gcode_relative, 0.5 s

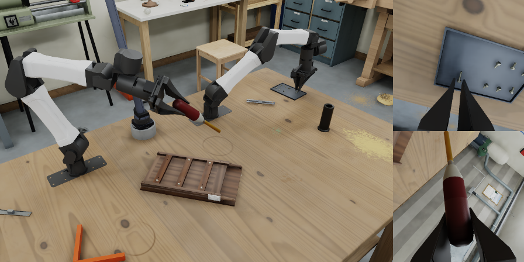R 322 -9 277, 74 62 -27, -35 69 63, 35. L 156 758 25, 1 7 -100, -99 -14 -2, 12. Camera 1027 -464 782, -67 47 -58, 59 81 -2

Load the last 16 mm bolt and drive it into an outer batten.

T1 G91 G1 X0.0 Y0.0 Z0.0 A0.0 B0.0 C0.0 S30.2
T2 G91 G1 X-0.3 Y-1.8 Z-9.4 A-0.3 B0.1 C0.0 S12.0
